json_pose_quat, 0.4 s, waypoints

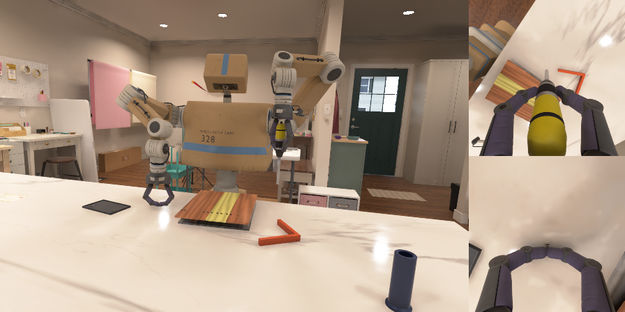R 369 -165 2, -10 -3 -99, -32 95 0, 0, tips 0 -7 129, 0 7 129. L 329 280 261, 1 0 -100, 71 71 0, 25, tips 0 21 146, 0 -21 146. Base. Camera 1319 361 378, -96 -24 -16, -24 97 4
{"right": {"position": [0.369, -0.165, 0.002], "rotation": [0.052, 0.161, -0.985, 0.008], "gripper": 0.000, "thumb": [0.000, -0.007, 0.129], "index": [0.000, 0.007, 0.129]}, "left": {"position": [0.329, 0.280, 0.261], "rotation": [0.005, 0.383, 0.924, 0.000], "gripper": 0.025, "thumb": [0.000, 0.021, 0.146], "index": [0.000, -0.021, 0.146]}, "base": [0.000, 0.000, 0.000]}

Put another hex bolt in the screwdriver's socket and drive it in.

{"right": {"position": [0.369, -0.165, 0.006], "rotation": [0.052, 0.157, -0.986, 0.007], "thumb": [0.000, -0.006, 0.127], "index": [0.000, 0.004, 0.127]}, "left": {"rotation": [0.006, 0.384, 0.923, 0.001], "gripper": 0.011, "thumb": [0.000, -0.001, 0.137], "index": [0.000, 0.013, 0.129]}}
